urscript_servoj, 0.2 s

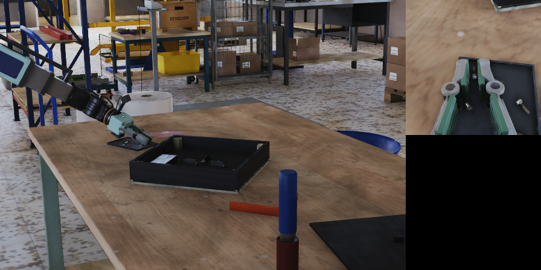R joints 3 58 56 56 -87 -44 -69, 662 -189 20, 56 -72 -41, -79 -61 0, 10. Torso joints 685. Base. Camera 25 -2271 583, 36 90 -25, 92 -38 -2
servoj([0.0472, 1.0162, 0.056, 0.056, -1.5202, -0.7682, -1.1984])
rq_move(228)
set_torso([0.685])
set_base([0.000, 0.000, 0.0000])

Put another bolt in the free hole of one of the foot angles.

servoj([0.0474, 1.0164, 0.056, 0.056, -1.5193, -0.7675, -1.1993])
rq_move(241)
